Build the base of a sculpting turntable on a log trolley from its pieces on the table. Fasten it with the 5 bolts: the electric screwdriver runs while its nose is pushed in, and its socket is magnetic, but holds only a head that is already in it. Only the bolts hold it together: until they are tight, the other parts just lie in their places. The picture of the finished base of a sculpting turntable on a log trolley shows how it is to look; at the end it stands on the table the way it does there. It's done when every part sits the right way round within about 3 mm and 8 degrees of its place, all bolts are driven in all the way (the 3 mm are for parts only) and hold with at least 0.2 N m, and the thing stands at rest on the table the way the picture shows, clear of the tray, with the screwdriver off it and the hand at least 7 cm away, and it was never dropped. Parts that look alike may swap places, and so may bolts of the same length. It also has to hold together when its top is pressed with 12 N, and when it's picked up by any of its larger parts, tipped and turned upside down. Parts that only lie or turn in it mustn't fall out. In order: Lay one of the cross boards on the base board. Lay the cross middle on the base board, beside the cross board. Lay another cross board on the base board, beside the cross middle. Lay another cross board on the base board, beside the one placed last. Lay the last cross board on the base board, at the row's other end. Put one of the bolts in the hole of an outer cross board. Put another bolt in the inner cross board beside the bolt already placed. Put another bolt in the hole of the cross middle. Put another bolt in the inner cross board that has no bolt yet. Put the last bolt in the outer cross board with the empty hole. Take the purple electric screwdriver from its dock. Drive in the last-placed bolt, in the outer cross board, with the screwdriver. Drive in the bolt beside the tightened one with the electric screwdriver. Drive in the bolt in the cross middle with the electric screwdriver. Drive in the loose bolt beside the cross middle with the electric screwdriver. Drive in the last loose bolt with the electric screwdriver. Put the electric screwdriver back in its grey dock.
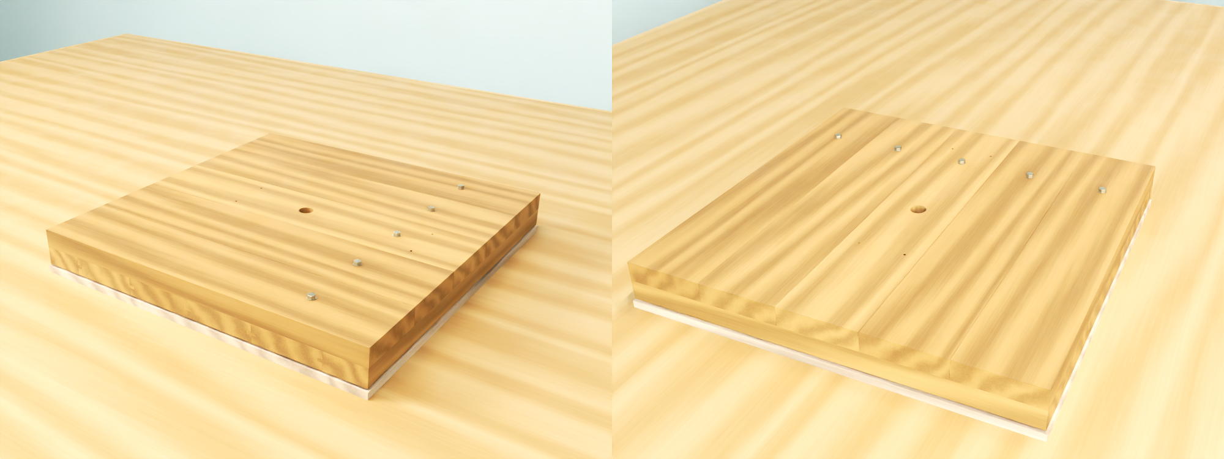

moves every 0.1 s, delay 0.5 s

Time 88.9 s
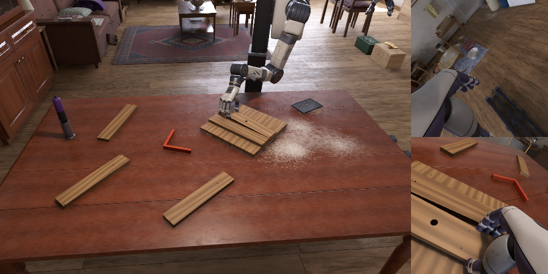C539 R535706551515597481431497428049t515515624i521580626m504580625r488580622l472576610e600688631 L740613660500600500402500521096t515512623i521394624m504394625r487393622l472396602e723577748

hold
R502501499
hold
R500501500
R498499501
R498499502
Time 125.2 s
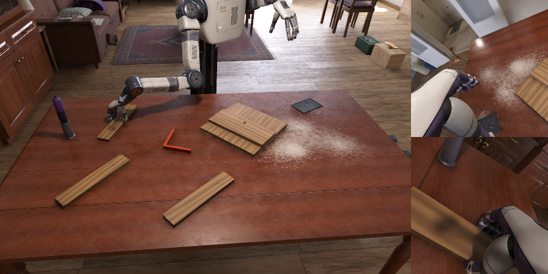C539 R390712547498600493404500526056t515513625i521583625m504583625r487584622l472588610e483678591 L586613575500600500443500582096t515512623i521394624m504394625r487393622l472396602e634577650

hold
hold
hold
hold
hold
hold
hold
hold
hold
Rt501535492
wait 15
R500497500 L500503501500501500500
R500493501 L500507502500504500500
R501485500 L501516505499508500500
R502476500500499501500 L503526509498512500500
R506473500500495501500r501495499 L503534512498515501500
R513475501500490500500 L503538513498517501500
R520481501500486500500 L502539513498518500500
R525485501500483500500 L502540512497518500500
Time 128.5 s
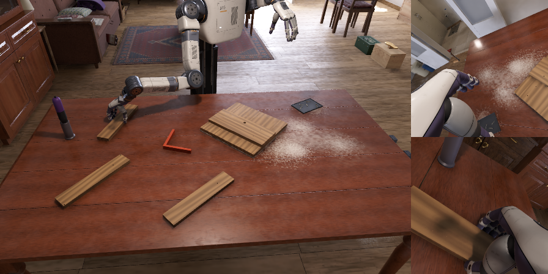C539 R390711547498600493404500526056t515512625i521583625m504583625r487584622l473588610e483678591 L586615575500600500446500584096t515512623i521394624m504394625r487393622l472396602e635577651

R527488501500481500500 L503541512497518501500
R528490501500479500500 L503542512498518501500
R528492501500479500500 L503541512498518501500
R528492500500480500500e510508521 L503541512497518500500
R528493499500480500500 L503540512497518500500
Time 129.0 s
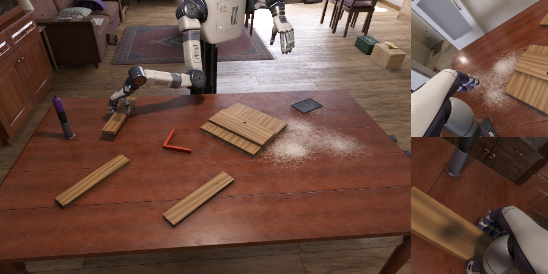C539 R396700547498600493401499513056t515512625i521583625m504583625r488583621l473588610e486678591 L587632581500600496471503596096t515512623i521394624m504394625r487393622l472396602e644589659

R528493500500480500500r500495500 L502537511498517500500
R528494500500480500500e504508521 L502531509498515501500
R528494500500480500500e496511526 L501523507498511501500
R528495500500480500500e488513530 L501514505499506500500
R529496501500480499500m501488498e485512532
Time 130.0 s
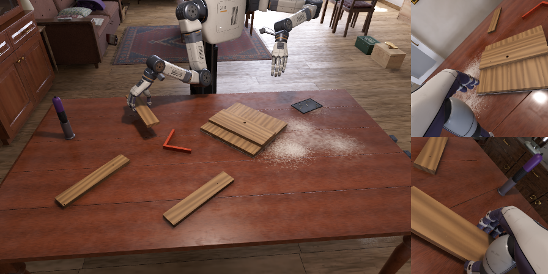C539 R424693547502600493415498447056t515512625i521583625m504583625r488583621l473588610e494686612 L589664590496600491520510597096t515512623i521394624m504394625r487393622l472396602e654611678

R528496500500480499500e473502521
R528496500500480500500e471501519
R528496500500480500500e470500516
R528496500500480500500e469499514
R528496500500480499500e467497512
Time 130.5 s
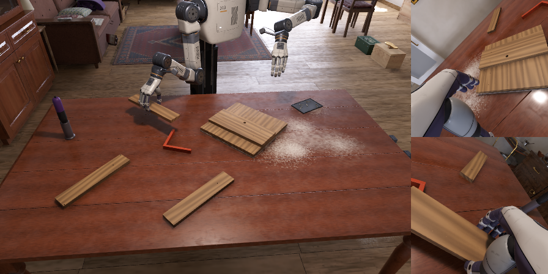C539 R438692548504600495439499421056t515512624i521583625m505583625r488583621l473588610e485690627 L589664590496600491520510597096t515512623i521394624m504394625r487393622l472396602e654611678

R528497500500480499500e467495510
R528498500500480500500e467494508
R528498500500480500500e466493504
R528498500500480500500e466492501 L500500500
R528498501500480499500e471492498
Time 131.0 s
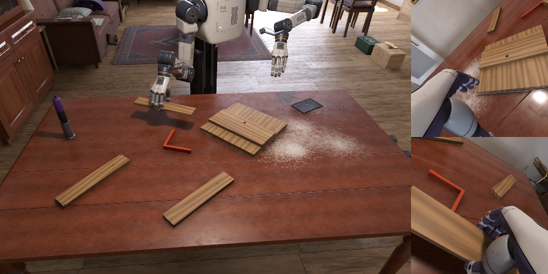C539 R452690548505600497469499405056t515513624i521583625m505583625r488583622l473588610e471691636 L589664590496600491520510597096t515512623i521394624m504394625r487393622l472396602e654611678

R528498501500480499500
R529498501500480499500m500488498
R530497500500480500500
R531497500500480500500
R530498500500480500500
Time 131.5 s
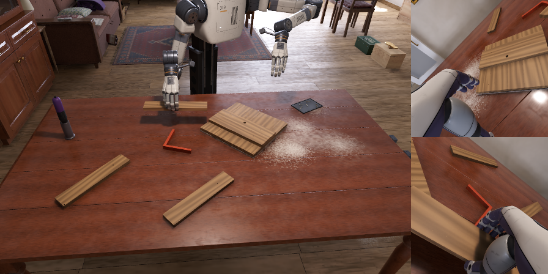C539 R466689548505600499502499400055t515513624i521583625m505583625r488583622l473588610e455688640 L589664590496600491520510597096t515512623i521394624m504394625r487393622l472396602e654611678

R529499500500480499500
R529499500500480500500
R529499499500480500500
R529499500500480500500
R529499500500480499500
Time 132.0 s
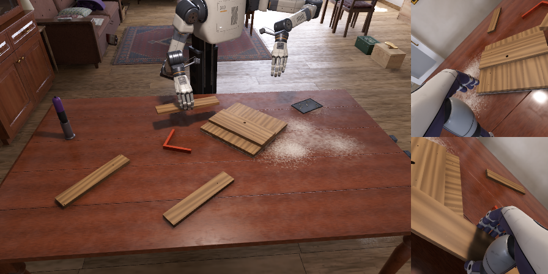C539 R481688548505600501536499407055t515513624i521583625m504583625r488583622l473588610e449686635 L589664590496600491520510597096t515512623i521394624m504394625r487393622l472396602e654611678

R529500501500480499500
R529500500500481500500
R529499500500481500500
R528499500500480500500e508498476
R529499500500480500500
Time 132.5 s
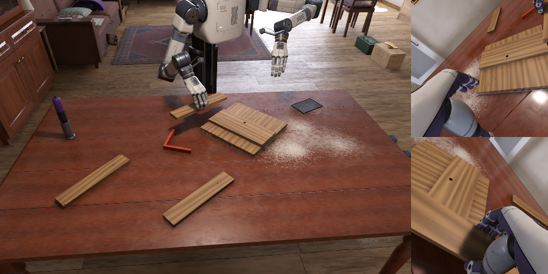C539 R495688548504600503565500424055t515513624i521583625m504583625r488583622l473588610e447684626 L589664590496600491520510597096t515512623i521394624m504394625r487393622l472396602e654611678

R530500500500480500500
R530500500500480499500
R531501501500480499500
R530500501500480500500
R530501501500480500500
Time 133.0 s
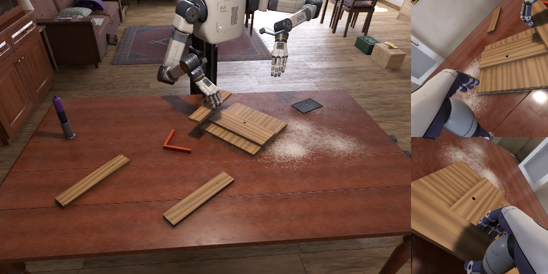C539 R510689548503600505587500450055t515513624i521583625m504583625r488583622l473588610e448683615 L589664590496600491520510597096t515512623i521394624m504394625r487393622l472396602e654611678

R529502501500480500500
R529502501500480499500
R529502501500480499500
R529503501500480500500
R529504501500480500500e527494482
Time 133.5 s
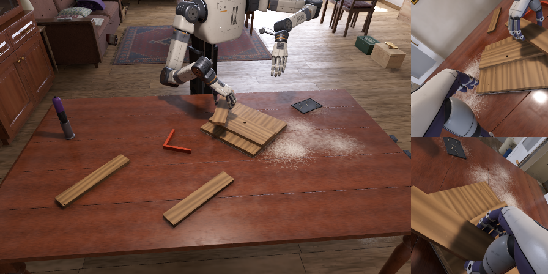C539 R524689548501600506598500482055t515513624i521583625m504583625r488583622l473588610e454680603 L589664590496600491520510597096t515512623i521394624m504394625r487393622l472396602e654611678

R529504500500480500500
R529504500500480499500
R528505501500481500500
R528506502500481500500
R529507502500480500500
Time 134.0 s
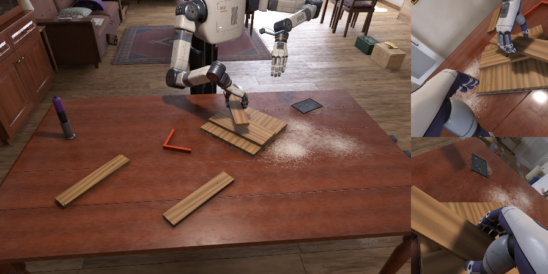C539 R539691549499600506599500516055t515513624i521583625m504583625r488583622l473588610e464677592 L589664590496600491520510597096t515512623i521394624m504394625r487393622l472396602e654611678

R528508501500480500500t502534491
R525510501500483500500
R519512501500487500500
R512512501500491499500
R505509501
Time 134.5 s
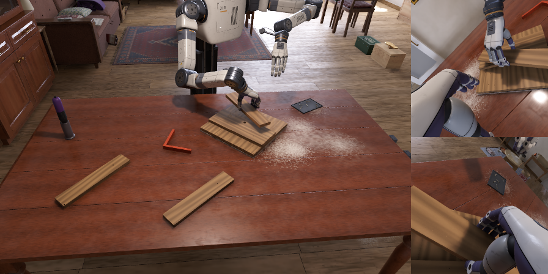C539 R552694549497600505588500548055t515513624i521583625m504583625r488583622l473588610e477673583 L589664590496600491520510597096t515512623i521394624m504394625r487393622l472396602e654611678

R501505500
hold
hold
R500500500
hold
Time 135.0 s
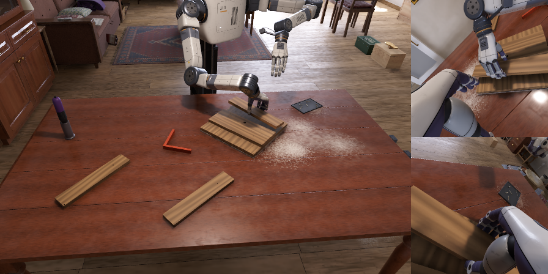C539 R562699549496600505574500568055t515513624i521583625m504583625r488583622l473588610e489668579 L589664590496600491520510597096t515512623i521394624m504394625r487393622l472396602e654611678

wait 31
Ri499481498
R500500500t502534492
R500503500
R500506500501500500500
R500509500
R499509499
R498509498r501495499
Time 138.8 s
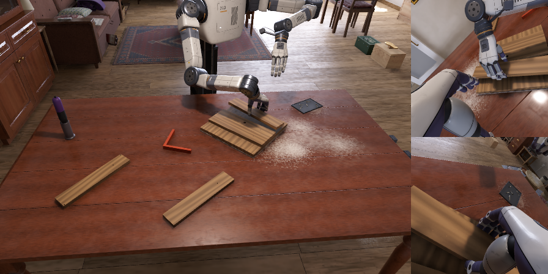C539 R562700549496600504574500568055t515513624i521583625m504583625r488583622l473588610e489669579 L589664590496600491520510597096t515512623i521394624m504394625r487393622l472396602e654611678

R498507498
R499505499
R499503499
R499503499
hold
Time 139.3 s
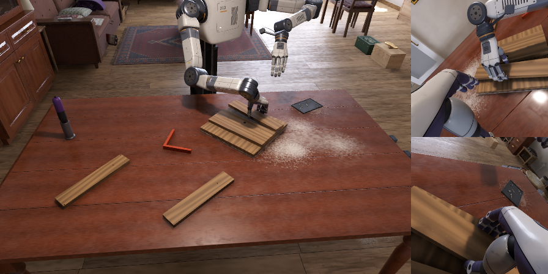C539 R562704549496600505574499568055t515513624i521583626m504583625r488583622l473588610e489669579 L589664590496600491520510597096t515512623i521394624m504394625r487393622l472396602e654611678

hold
R500501500
R501501499
hold
R501500499
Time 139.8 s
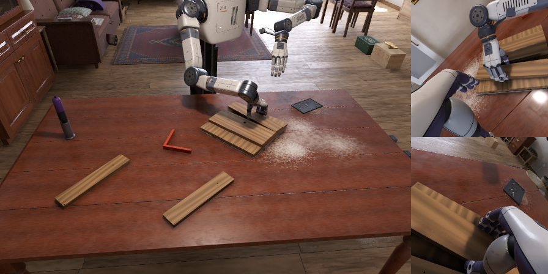C539 R562706548496600505573499568055t515513624i521583626m504583625r488584621l473588610e489669580 L589664590496600491520510597096t515512623i521394624m504394625r487393622l472396602e654611678

R501500499r500495499
hold
R501500499
hold
hold
R500500500
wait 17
Rr499495500
hold
hold
hold
hold
hold
hold
hold
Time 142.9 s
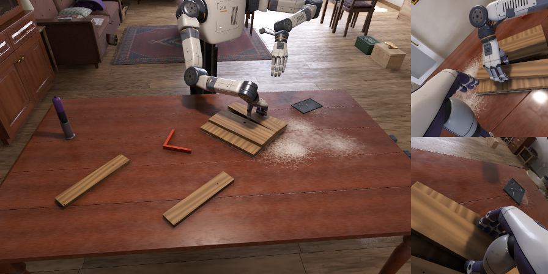C539 R562706548496600505573499568055t515513624i521583626m504583625r488583621l473588610e489669580 L589664590496600491520510597096t515512623i521394624m504394625r487393622l472396602e654611678

hold
hold
hold
Rr501494500
hold
hold
Rr500495499
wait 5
R500500500
Rt501520497i500489499m500493499r500497500
R500500501t500502500i500499500m500499500r500499500l500501500
R501499501t500498500i500502500m500502500r500502500l500502499
Rt500497500i500504500m500504500r500504500l500504499
R501498501498500503500t500492500i500507500m500507500r500507500l500506498
R502496502494500507500t500493500i500505500m500505500r500504500l500503499
R503495503490500511500t500497500i500499500m500499500r500500501l500499501
R503494503488500512500t500501500r500498500l500496501
R502494502488499512500i500498500m500498500
R499495500491497509500
R497497498495495506500l499503499
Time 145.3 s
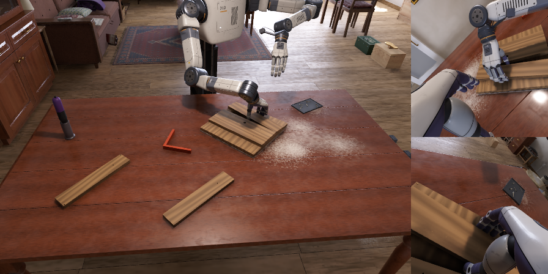C539 R562706549495600505574501568066t515507624i521588626m504588626r488588621l473592608e489669580 L589664590496600491520510597096t515512623i521394624m504394625r487393622l472396602e654611678

R494499496498494503500
R493500496499494501500
R493500496500494500500
R494500496500495500500
R495500496500496500500
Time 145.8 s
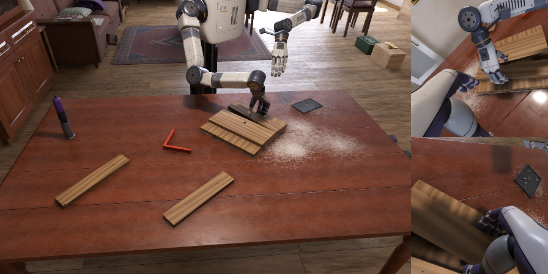C539 R562703549477596487570526566067t515506624i521587626m504587626r488588621l474586610e492667578 L589664590496600491520510597096t515512623i521394624m504394625r487393622l472396602e654611678

R495500496500496500500
R496500497500496500500
hold
hold
Ri499498500
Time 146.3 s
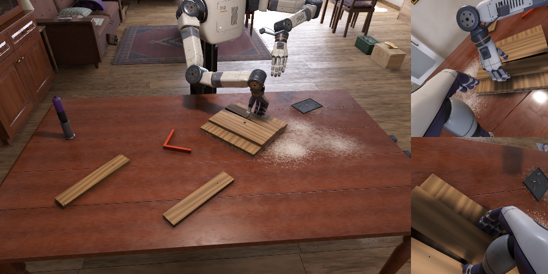C539 R559703547476596483563529572067t515506624i521588626m504588626r488588621l473587610e491665576 L589664590496600491520510597096t515512623i521394624m504394625r487393622l472396602e654611678

hold
Rm499498500
Rm499498499
hold
Ri501497500
hold
Ri501497499
Rm501498500
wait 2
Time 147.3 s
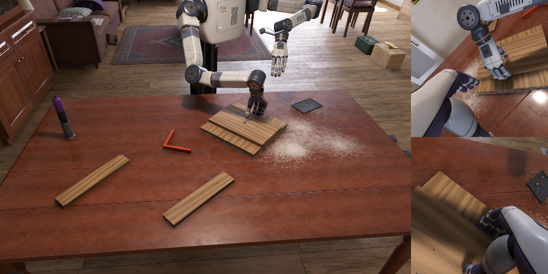C539 R558703546477596482559529575067t515506624i521588625m503588625r488588621l473587610e490665575 L589664590496600491520510597096t515512623i521394624m504394625r487393622l472396602e654611678

Ri499498501
Rm500498501
hold
R499500499i500497500
R499500499
hold
hold
hold
Rm500498499
hold
hold
hold
Ri500497501
hold
hold
hold
hold
Ri500496500
Rm500498500
Ri500496499
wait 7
Ri500496501
hold
hold
hold
Rm500498501
hold
hold
Rm500498500
hold
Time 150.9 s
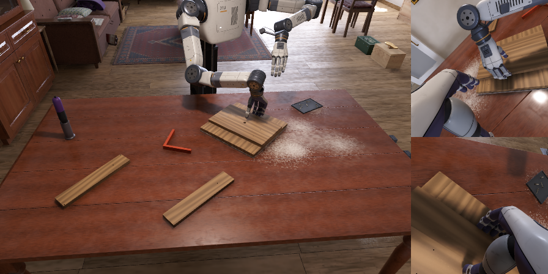C539 R558703546477596482559529575066t515506624i521587626m504587626r488588621l473588610e490665575 L589664590496600491520510597096t515512623i521394624m504394625r487393622l472396602e654611678

Ri499496500
Rm500498499
hold
Ri500497499
hold
hold
hold
hold
Ri500496501
hold
hold
hold
hold
hold
Ri501496500
hold
Rm501499500
Ri500497500
hold
hold
Rm500498500
hold
Rm499498500
hold
hold
hold
Ri499496500
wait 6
Ri500496500
hold
Ri501497500
Rm501498500
hold
hold
hold
Rm500498500
hold
hold
Rm499498500
hold
R499499500i499496501 L502500500500499500500
R500495501 L507500501500497501500
R502490502500501499500e497495495 L515500503500493501500
R504483503500503498500 L525500505500487501500
R504479503500507496500i500500499m500501500 L533500507500483501500t500496501i500505501m500505500r500505500l500503502
R503478501500512494500i501503499 L537500507501482501500
R501478497500516493500 L540500506501481501500t500496501i500507501m500505500r500505500l500503502
R500478494500517492500i500502500 L541500505501481501500t500494500i500505500m500505500r500505500l500504502
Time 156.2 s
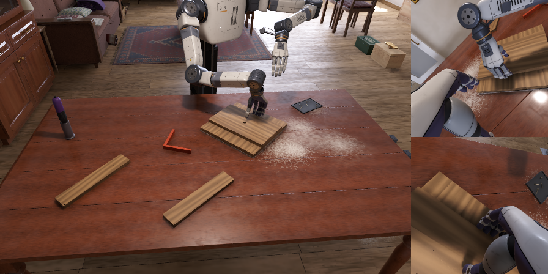C539 R558702546477596482559529575066t515506624i521587626m504587625r488588621l473588609e490665575 L590664590496600491519510598096t515512623i521394624m504394625r487393622l472396602e654611679

R500478492500517491500 L540500505500481501500t500497501i500501500m500501500r500505500l500504502e502497518
R500478490500518491500e488502500 L540499506500481501500t500489502i500504501m500503500r500503500
R499479489501518492500 L540499506500481500500t500480501i500509501m500505500
R499478487500518491500 L540499505501481500500t500477500i500512501m500507500
R498481487500519491500 L539501505501481501500t500486499i500507500
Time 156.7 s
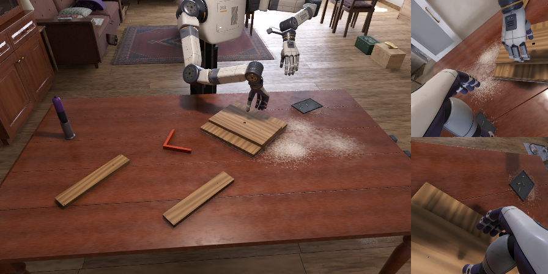C539 R560693547482597484572524565066t515506624i521586625m504587625r488588621l473588609e488664574 L606664593496599491492509599093t515508624i521401625m504399625r488398622l472399604e655612689

R498481486500518491500 L539499505500481501500t500516498i500492499m500498500
R498481485500518491500 L539499505500480501500m500496500
R498481485500518491500 L539499505500480501500
R497481486500518491500 L540500505501481501500
R496482486500518491500 L540500506501481500500t500502500
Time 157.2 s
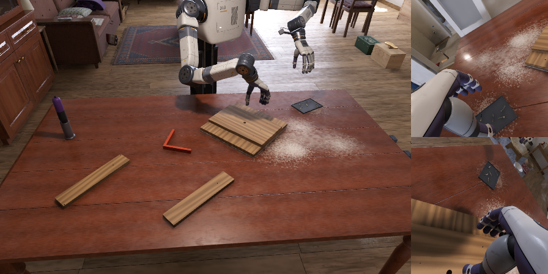C539 R560682542492599489591512541066t515506624i521587625m504587625r488588621l473588609e482665575 L625664595498599490461508592063t515486626i521412627m504406625r488403622l472403606e656610697

R496482485500518491500 L539499506501481500500
R496482485500518492500 L539498506500481501500
R496482485500518492500 L539498505500481501500
R497482485500519491500 L540499505500480501500
R497483485500518491500e503506508 L539499505501481501500
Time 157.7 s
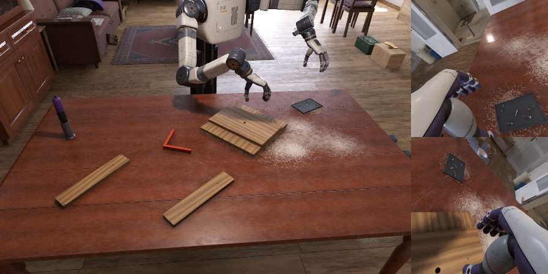C539 R559673535504599490599497511066t515506624i521587625m504587625r488588621l473588609e479667576 L645663598499599490433507574083t515502624i521404626m504404625r488403622l472403606e656610700

R497483485500518491500 L539500505501481501500
R497483485499518491500 L539500506501481500500
R497483485499518492500 L539501506500481500500
R498482486500518492500 L539500506500481500500
R499482486500517492500 L539499506500480501500
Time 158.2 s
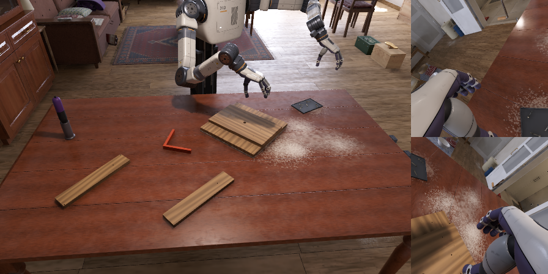C539 R557663527515598487596482480066t515506624i521587625m504587625r488588621l473588609e477669579 L664663600500600490413505549084t515503624i521404626m504404625r488403622l472403606e656610700

R499485489500515493500 L539499505501481501500
R499489492500511494500 L540499505501481501500
R498493495500507497500 L540500506500481500500
L539499506500481500500
R500499499499501500500 L538500505500481500500
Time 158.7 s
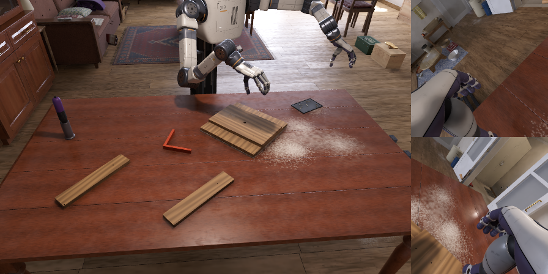C539 R556655520525595480582469453066t515506624i521587625m504587625r488588621l473588609e480671581 L683663603502600491402503518084t515503624i521404626m504404625r488403622l472403606e656610696

L537500505501481501500
R500500500 L532501505501484501500
L525500504500488500500
L516500503500493499500
hold
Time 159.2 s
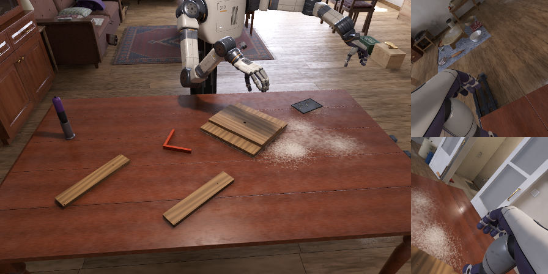C539 R556650516528593476570463440066t515506624i521587625m504587625r488588621l473588609e483672582 L703663606502600492401501486084t515503624i521404626m504404625r488403622l472403606e655610687

hold
hold
hold
hold
hold
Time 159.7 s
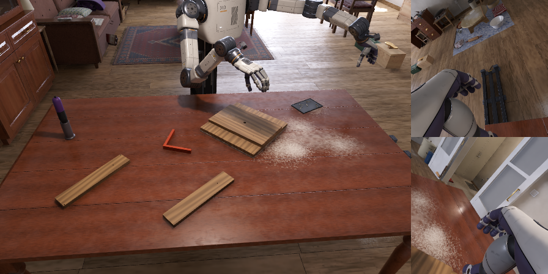C539 R556650516528593475570462440066t515506624i521587625m504587625r488588621l473588609e483672582 L717663608503600494407500463084t515503624i521404626m504404625r488403622l472403606e653611676

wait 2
L500500499
B500498498
B497494493
B493489486
B490483480
B488478473
B485472467
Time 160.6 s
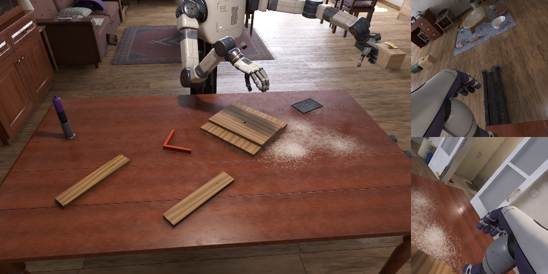C539 R556650516528593475570462440066t515506624i521587625m504587625r488588621l473588609e483672582 L717663608503600494407501462084t515503624i521404626m504404625r488403622l472403606e653611675

R499501499 B483467461
B481461456
B480455451
B480450447
B480445443
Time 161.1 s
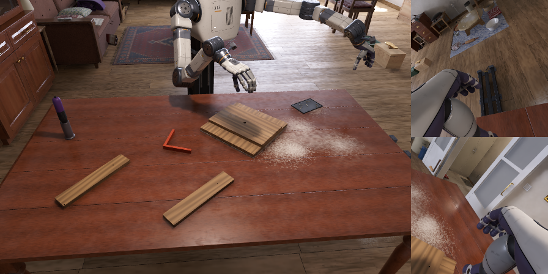C539 R539649513527593473567462436066t515506624i521587625m504587625r488588621l473588609e470672583 L705663596503600494405500468084t515503624i521404626m504404625r488403622l472403606e644611666

B481440439
B482435436
B485432434
B488429432
B491426430
